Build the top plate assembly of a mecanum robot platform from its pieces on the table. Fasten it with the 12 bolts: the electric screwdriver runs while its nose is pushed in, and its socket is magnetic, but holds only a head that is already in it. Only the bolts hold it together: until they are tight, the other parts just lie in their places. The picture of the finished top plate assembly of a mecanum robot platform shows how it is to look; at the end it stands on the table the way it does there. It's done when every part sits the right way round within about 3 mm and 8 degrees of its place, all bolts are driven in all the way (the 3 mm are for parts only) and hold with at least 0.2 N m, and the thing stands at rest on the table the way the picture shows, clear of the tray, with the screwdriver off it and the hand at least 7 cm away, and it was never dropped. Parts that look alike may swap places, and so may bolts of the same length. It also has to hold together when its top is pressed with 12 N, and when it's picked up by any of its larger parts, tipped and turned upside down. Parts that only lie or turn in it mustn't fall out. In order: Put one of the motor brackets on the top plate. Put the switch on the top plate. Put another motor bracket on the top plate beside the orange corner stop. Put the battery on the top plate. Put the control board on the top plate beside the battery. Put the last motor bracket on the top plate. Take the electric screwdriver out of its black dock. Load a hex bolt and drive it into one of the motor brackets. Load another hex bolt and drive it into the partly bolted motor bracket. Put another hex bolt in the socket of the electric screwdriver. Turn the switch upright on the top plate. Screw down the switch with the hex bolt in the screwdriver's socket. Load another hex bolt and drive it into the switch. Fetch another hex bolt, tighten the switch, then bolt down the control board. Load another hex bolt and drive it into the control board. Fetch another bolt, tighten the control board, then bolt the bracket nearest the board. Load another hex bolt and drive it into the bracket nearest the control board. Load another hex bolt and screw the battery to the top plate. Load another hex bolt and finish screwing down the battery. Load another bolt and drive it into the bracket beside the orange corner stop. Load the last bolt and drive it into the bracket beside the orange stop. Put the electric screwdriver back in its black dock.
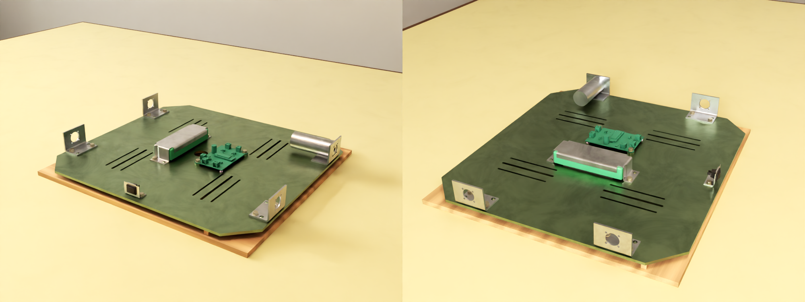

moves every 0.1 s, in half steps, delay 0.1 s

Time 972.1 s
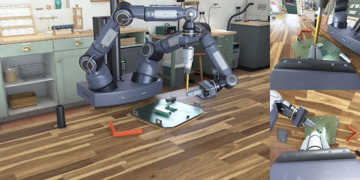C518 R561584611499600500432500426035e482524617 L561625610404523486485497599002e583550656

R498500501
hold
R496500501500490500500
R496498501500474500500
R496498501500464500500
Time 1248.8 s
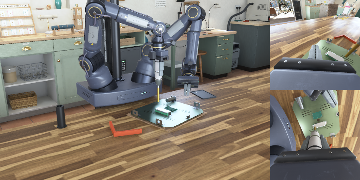C518 R523602621501600500552499414035e451514609 L560624611477532408403501524002e582530683

R495534505
R496522501
R498510501
hold
hold
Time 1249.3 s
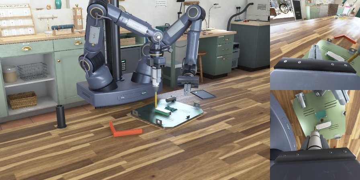C518 R522610623500600500552500414035e454515608 L560624611477532408403501524002e582530683

hold
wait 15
R500502500
R502504499
R502504499
R499502498
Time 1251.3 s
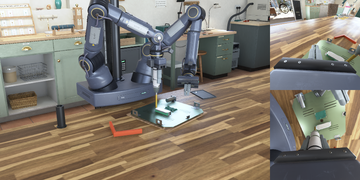C518 R522611623500600500552500414035e454516608 L560624611477532408403501524002e582530683

R499500498
R500500500
hold
R498500501
R498500501
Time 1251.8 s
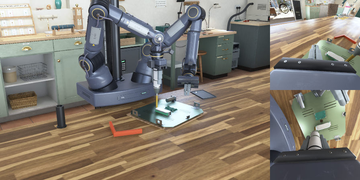C518 R523612623500600500552500414035e455516607 L560624611477532408403501524002e582530683

R498502501
R498504501
R498506501
R498508501
R498508501
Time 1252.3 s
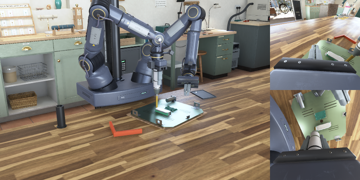C518 R523613623500600500552500414035e456516607 L560624611477532408403501524002e582530682

hold
R496504501
R496506501
hold
hold
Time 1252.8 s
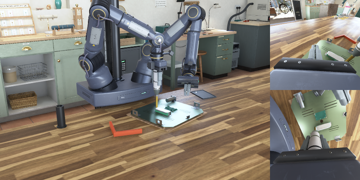C518 R523614623500600500552500414035e456517607 L560624611477532408403501524002e582530682

hold
hold
R496506501
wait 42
R496500499
R496492499
R496480501
R496466501
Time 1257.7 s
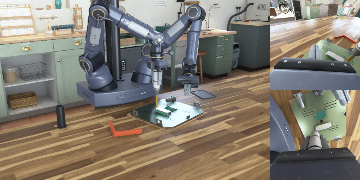C518 R523613623501600500552500414035e455516607 L560624611477532408403501524002e582530683

R500446500
R508430500
R520418497
R533414491
R547418483
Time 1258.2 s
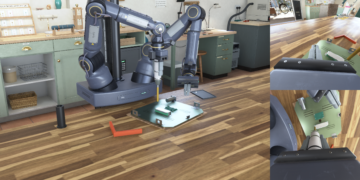C518 R525598622500600500552500414035e452514610 L560624611477532408403501524002e582530683

R556426479
R564430477
R567436478
R572444477
R579454477
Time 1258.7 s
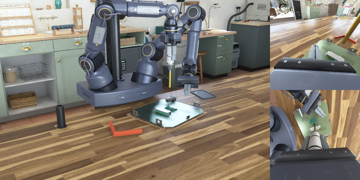C518 R541578616500600500552500414035e463517611 L560624611477532408403501524002e582530683

R577474478
R566506483
R542530487
R517536493
R500530500
